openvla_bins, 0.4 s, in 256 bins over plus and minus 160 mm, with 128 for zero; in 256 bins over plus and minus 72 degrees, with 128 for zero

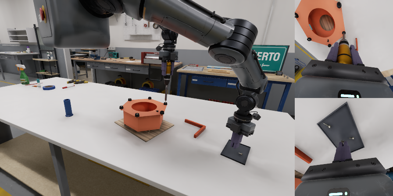R 397 212 684, -6 95 31, 51 29 -81, 3. L 114 -142 858, -2 94 33, 91 -12 40, 35. Base. Camera 1221, 2 -94 -33

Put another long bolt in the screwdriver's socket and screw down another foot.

128 128 128 128 128 128 1 128 131 129 128 128 128 0 128 128 128
